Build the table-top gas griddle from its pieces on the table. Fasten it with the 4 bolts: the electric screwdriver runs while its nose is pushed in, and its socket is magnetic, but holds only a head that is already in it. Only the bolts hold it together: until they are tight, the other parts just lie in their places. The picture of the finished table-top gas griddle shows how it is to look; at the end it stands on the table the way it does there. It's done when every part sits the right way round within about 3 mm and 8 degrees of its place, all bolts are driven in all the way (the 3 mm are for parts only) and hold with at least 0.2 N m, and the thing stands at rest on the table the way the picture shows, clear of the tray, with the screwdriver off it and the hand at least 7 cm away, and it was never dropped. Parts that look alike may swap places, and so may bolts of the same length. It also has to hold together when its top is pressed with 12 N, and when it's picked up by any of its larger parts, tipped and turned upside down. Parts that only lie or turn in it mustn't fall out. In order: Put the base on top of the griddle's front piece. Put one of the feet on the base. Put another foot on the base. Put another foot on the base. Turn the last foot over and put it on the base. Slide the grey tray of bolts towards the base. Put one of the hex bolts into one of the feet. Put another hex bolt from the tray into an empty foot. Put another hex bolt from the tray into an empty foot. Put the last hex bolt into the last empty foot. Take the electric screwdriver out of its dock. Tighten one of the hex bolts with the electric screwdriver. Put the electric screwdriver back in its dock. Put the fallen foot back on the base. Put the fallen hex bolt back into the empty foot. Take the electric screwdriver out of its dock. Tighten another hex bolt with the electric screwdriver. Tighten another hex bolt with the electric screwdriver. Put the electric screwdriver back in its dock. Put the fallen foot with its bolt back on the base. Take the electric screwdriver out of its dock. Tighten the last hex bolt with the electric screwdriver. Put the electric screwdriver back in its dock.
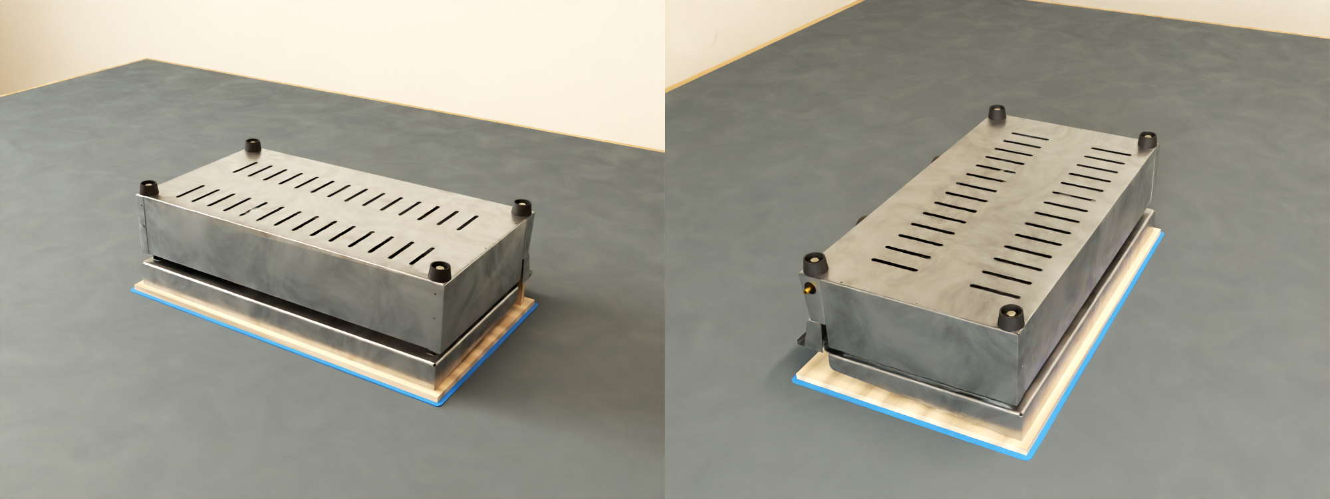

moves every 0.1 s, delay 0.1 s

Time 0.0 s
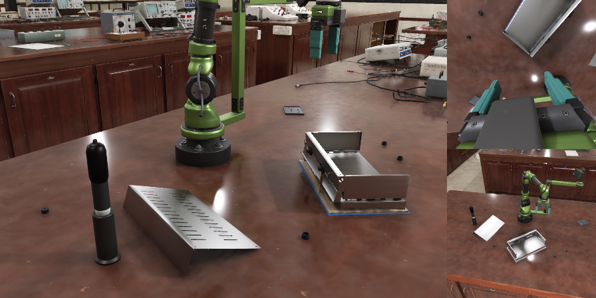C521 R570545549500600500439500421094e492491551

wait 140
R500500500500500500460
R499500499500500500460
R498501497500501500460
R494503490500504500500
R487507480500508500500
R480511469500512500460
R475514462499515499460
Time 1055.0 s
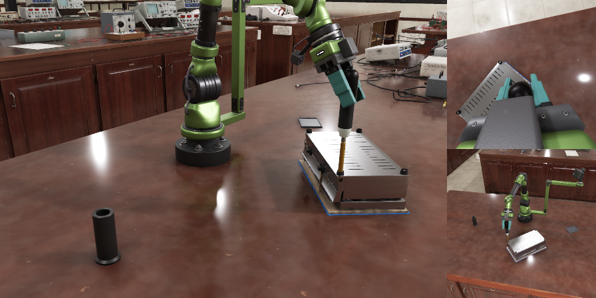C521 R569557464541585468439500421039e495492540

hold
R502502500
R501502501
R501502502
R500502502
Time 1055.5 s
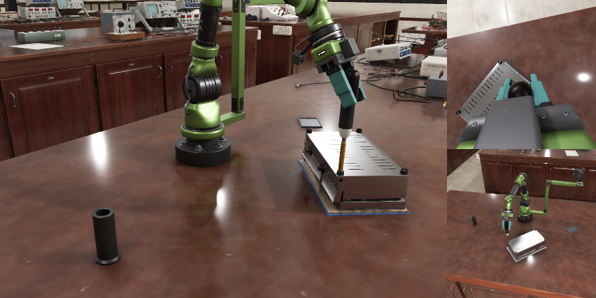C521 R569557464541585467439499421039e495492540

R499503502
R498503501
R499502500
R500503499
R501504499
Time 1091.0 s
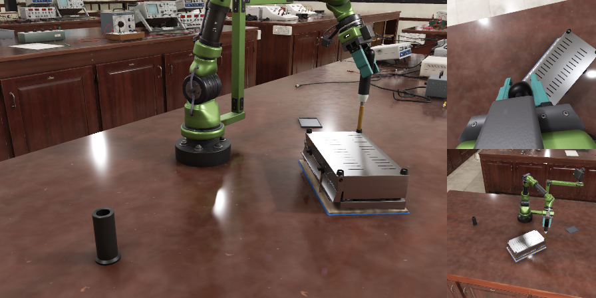C521 R601557539541585467439498421039e503493546

hold
R499503498
R501503499
hold
R501503500
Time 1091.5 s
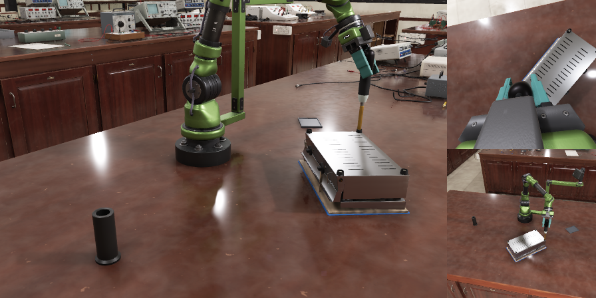C521 R601557539540586468439499421039e503493546

R501504501
hold
R500503502500500500500
R498503501
hold
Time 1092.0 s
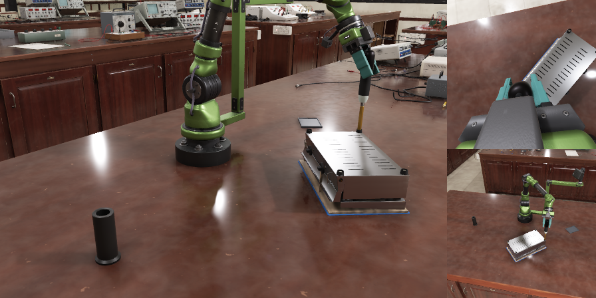C521 R601557539541585467439498421039e503493546

R498503499
R498504499
R499504499
R500505499
hold
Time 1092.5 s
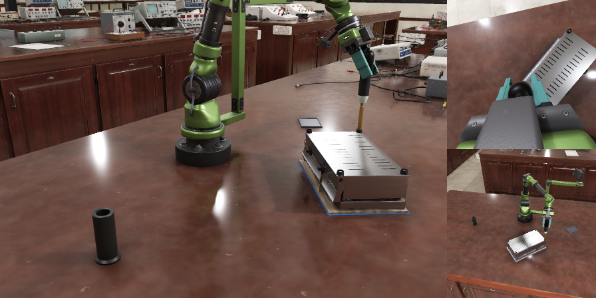C521 R601558539541585467439499421039e503493546

hold
R499504500
hold
R499504500
hold
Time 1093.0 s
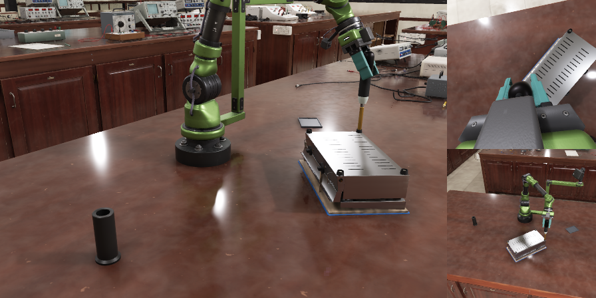C521 R601558539541585468440498420039e503493546

hold
hold
hold
hold
hold
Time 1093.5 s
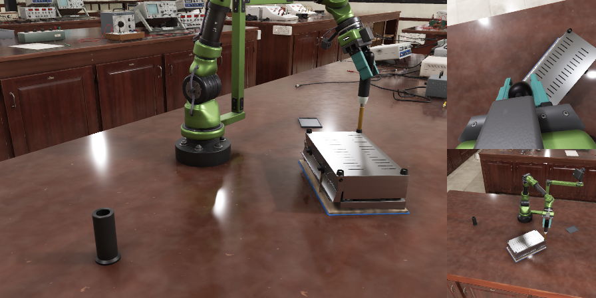C521 R601558539541585467439499421039e503493546

hold
hold
hold
hold
hold
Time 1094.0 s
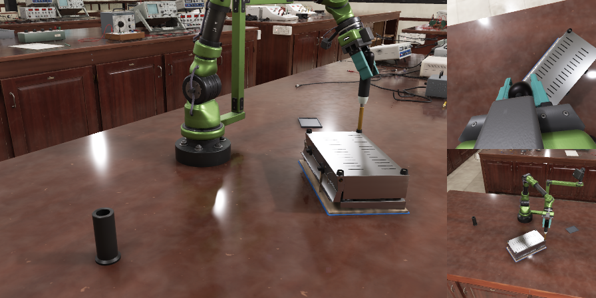C521 R601558539541585467439499421039e503493546

hold
hold
hold
hold
hold
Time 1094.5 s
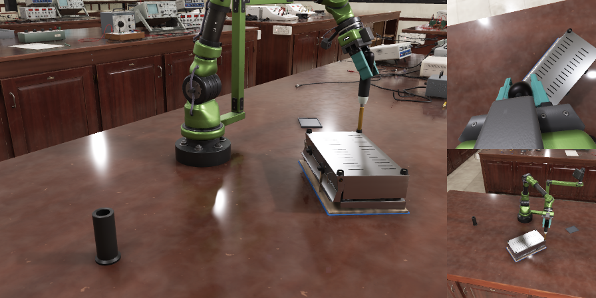C521 R601558539541585467439499421039e503493546

hold
hold
hold
hold
hold
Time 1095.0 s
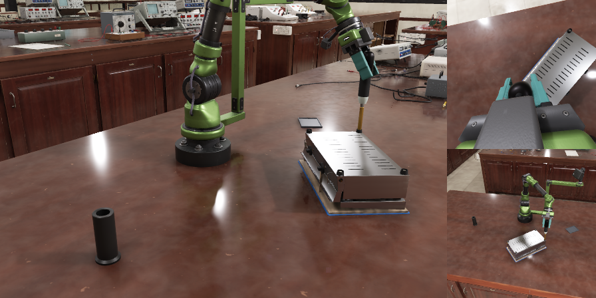C521 R601558539541585467439499421039e503493546

hold
hold
hold
hold
hold
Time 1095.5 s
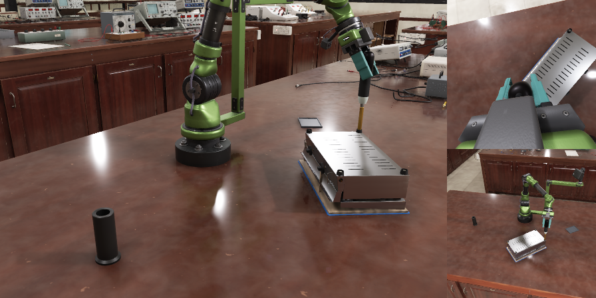C521 R601558539541585467439499421039e503493546

hold
hold
hold
hold
hold
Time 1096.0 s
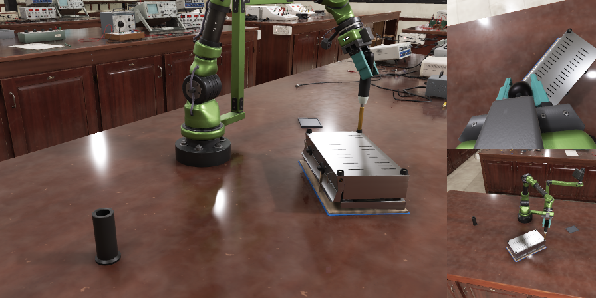C521 R601558539541585467439499421039e503493546

hold
hold
hold
hold
hold
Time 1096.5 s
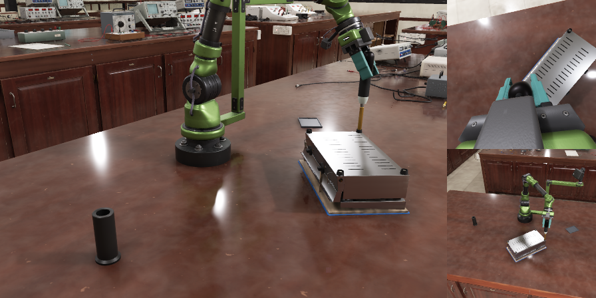C521 R601558539541585467439499421039e503493546

hold
hold
hold
hold
hold
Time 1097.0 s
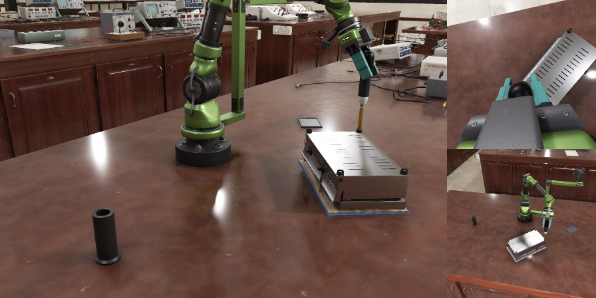C521 R601558539541585467439499421039e503493546

hold
hold
hold
hold
hold
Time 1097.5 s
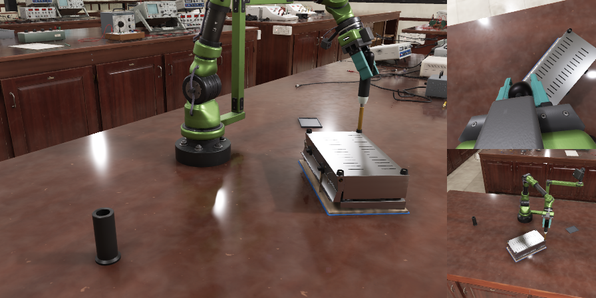C521 R601558539541585467439499421039e503493546

hold
hold
hold
hold
hold
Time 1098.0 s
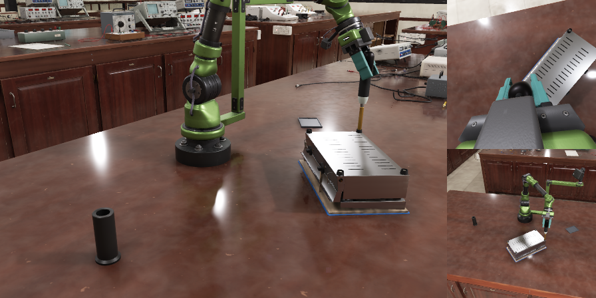C521 R601558539541585467439499421039e503493546

hold
hold
hold
hold
hold
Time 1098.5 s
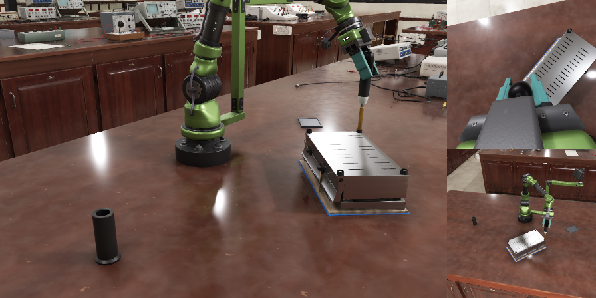C521 R601558539541585467439499421039e503493546

hold
hold
hold
hold
hold
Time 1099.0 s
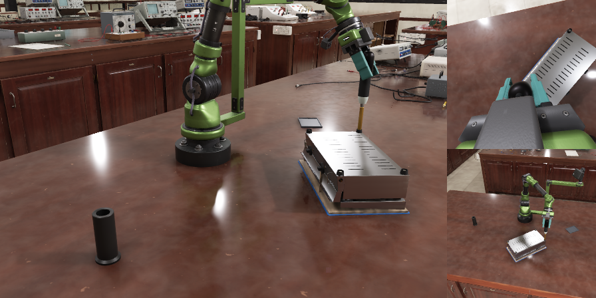C521 R601558539541585467439499421039e503493546

hold
hold
hold
hold
hold
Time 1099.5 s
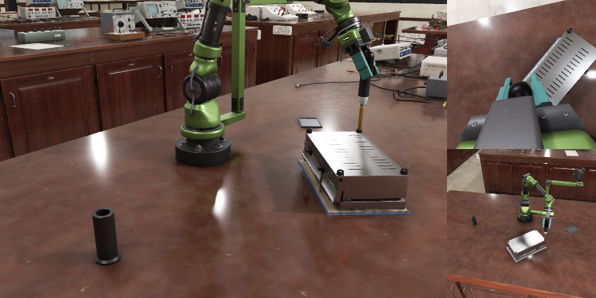C521 R601558539541585467439499421039e503493546

hold
hold
hold
hold
hold
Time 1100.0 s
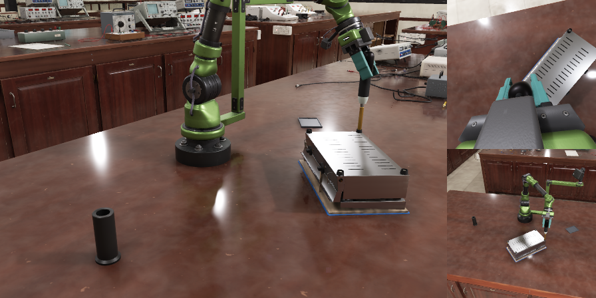C521 R601558539541585467439499421039e503493546

hold
hold
R500502500
R499499500
R499495500
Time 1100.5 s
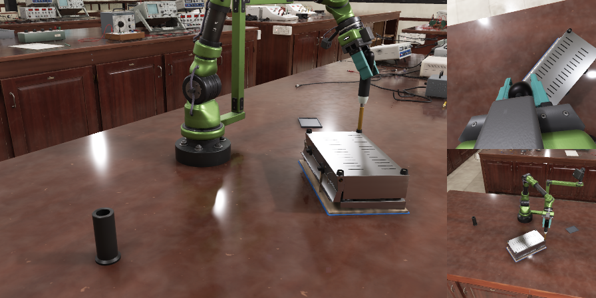C521 R601558539541585467439498421039e503493546

R496489498501501501500
R492480495501501502500
R481482487503503504500
R470490479505506505500
R461497473506508507500
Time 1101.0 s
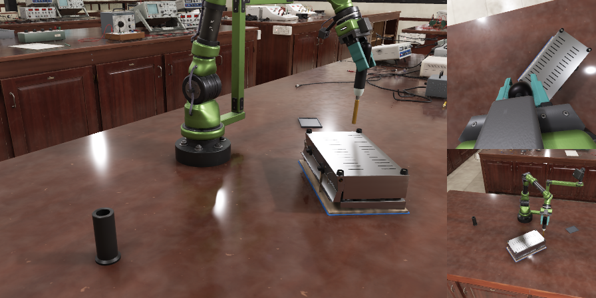C521 R594551534535589470436499424039e496491548

R457500471507508508500
R455501469507509507500
R455501468507509507500
R455501468507509507500
R455501468507509506500
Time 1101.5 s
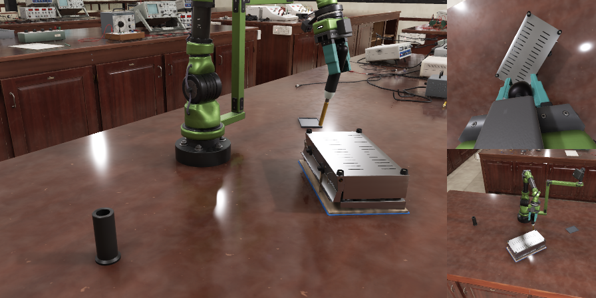C521 R570552517519596477425499434039e486490555

R455501469506509505500
R455501469506509505500
R455501468506509504500
R456500468505509503500
R456500468504508503500
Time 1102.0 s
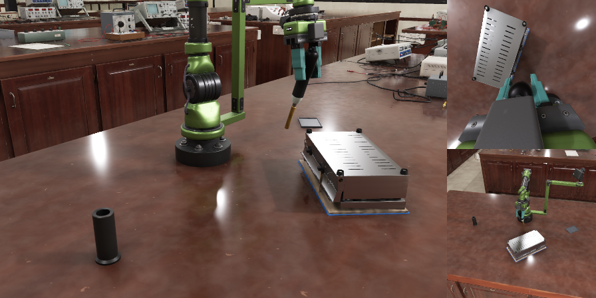C521 R547553501509599486415501447039e482491558

R456500467503508503500
R457501467503509502500
R457501468502509502500
R457501469501509501500
R456500468499509500500
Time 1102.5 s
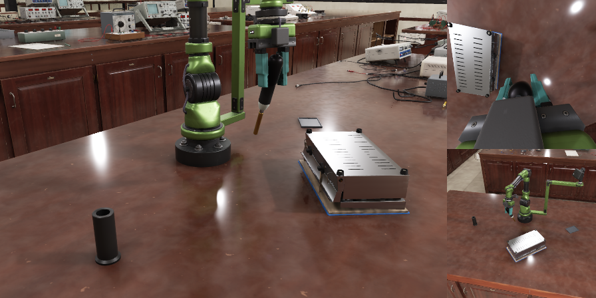C521 R524553483505599490408500461039e482491557

R456499467498508500500
R456499467498508500500
R457500466497509500500
R457501466496509500500
R457501466495508499500
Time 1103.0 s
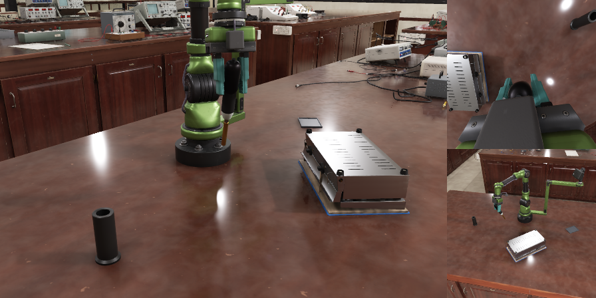C521 R501554465503599484403499476039e484490550

R457500467494508499500
R457500467493509500500
R457500466493509500500
R457500466492508500500
R457499465491508500500
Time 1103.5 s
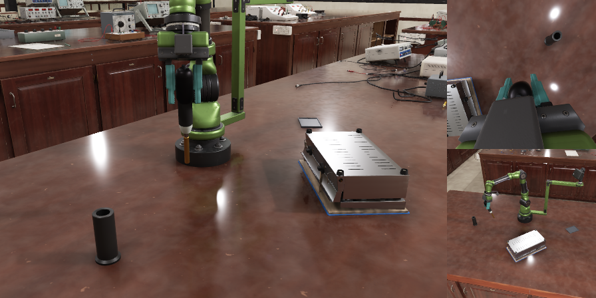C521 R477554447501596472400499492039e485491540

R457499465490509500500
R457499465489509500500
R458499466489508501500
R458498466489508501500
R464498468491507501500
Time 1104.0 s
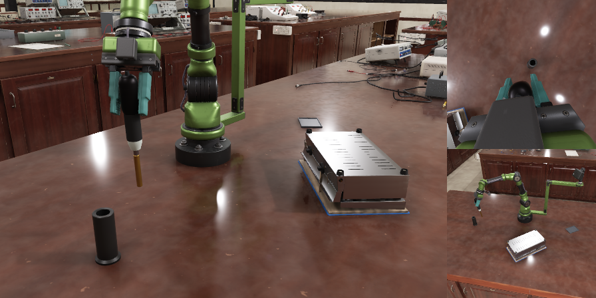C521 R454554429495589455400498507039e484494527

R471499471493506501500
R483500476495503501500
R492502482
R499507489499500500500
R501513495
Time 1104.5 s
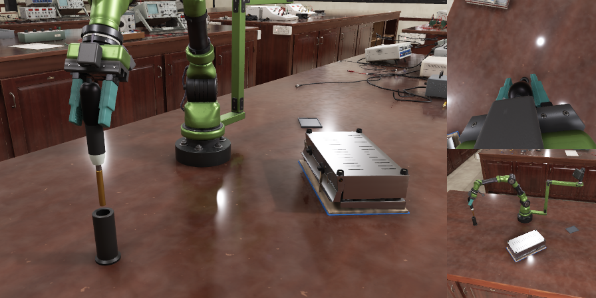C521 R445556417492586449401498513039e482498518

R501521499
R500527500
R500531500
R500531500
R500529500
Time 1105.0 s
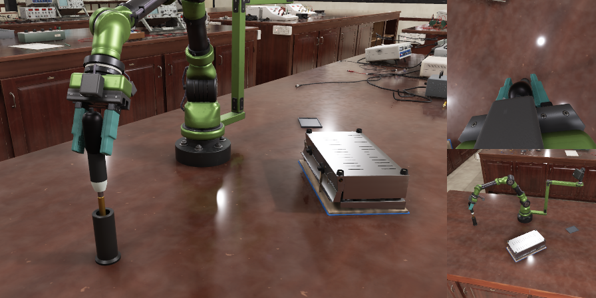C521 R445571417492585449401498513039e481500515

R500525500
R501520500e504504492
R501513500
R501508500
hold
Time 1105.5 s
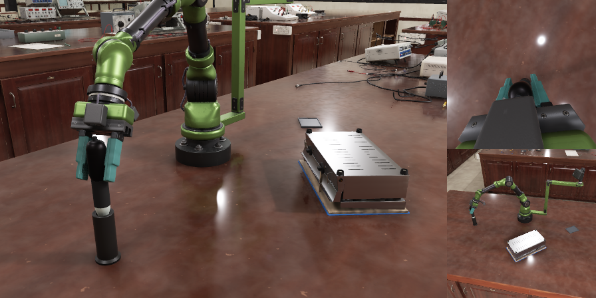C521 R446581417492586449401498513039e482502511

R500501500
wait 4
R500500500500500500523
hold
hold
hold
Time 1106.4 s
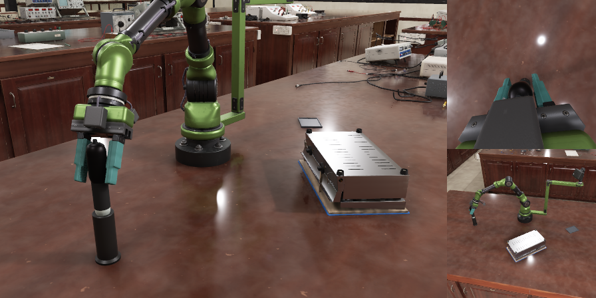C521 R446581417492586449401498513059e482502511

hold
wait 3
R500499501
R501494504
R501489507
R502482511
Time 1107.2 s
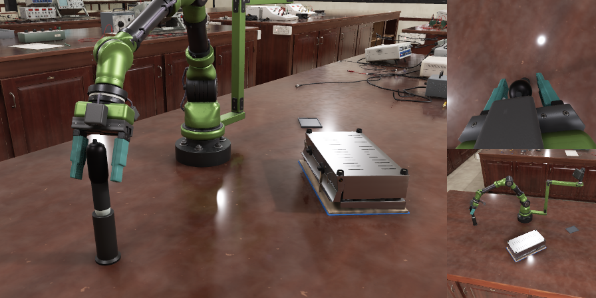C521 R446578418492586449401498513062e482501513

R503475515
R503469519
R503465521
R503466521
R503469518
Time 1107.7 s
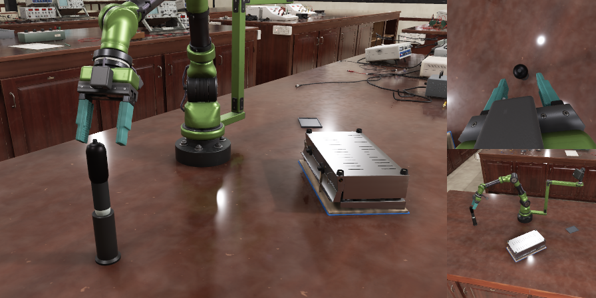C521 R447562428492585449401498513062e483495527

R502479512
R501489506
hold
R500499500
hold
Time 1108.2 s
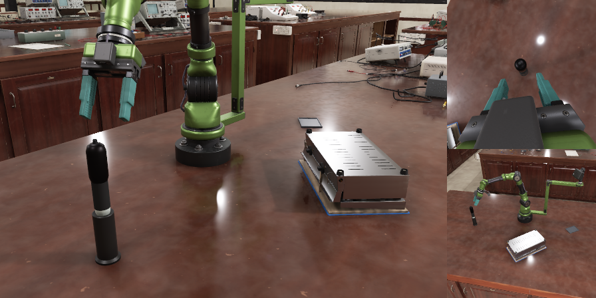C521 R448556432492586449401498513062e483493531

hold
hold
hold
hold
hold
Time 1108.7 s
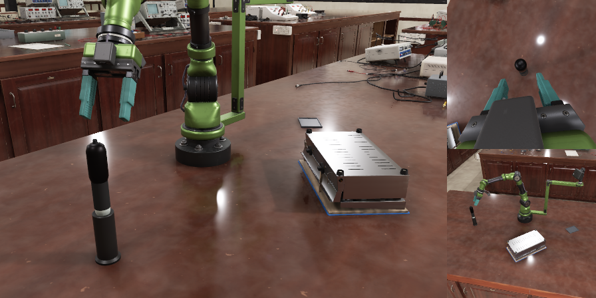C521 R448556431492586449401498513062e483493531

hold
hold
hold
hold
hold
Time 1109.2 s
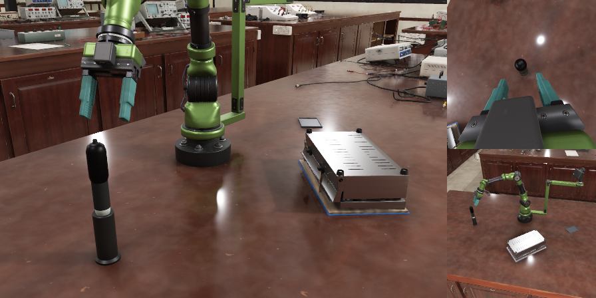C521 R448556431492586449401498513062e483493531

done
